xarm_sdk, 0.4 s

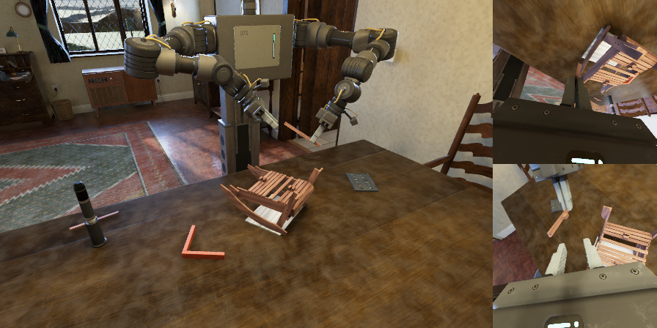R 424 -73 308, 30 64 -71, 91 -42 0, 34. L 481 73 239, -21 -45 -87, 73 -66 16, 4. Base. Camera 1287 -552 657, -81 34 -47, 40 92 -2
right.set_servo_cartesian([424.2, -72.5, 308.3, -179.8, -45.0, 64.9])
right.set_gripper_position(260)
left.set_servo_cartesian([480.9, 73.2, 238.9, 169.4, 27.8, 42.9])
left.set_gripper_position(30)
base.move(0.0, 0.0, 0.0)

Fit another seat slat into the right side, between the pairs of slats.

right.set_servo_cartesian([424.3, -72.7, 307.9, -179.8, -44.9, 64.9])
left.set_servo_cartesian([484.3, 31.5, 254.5, 153.4, 24.1, 14.2])
left.set_gripper_position(0)
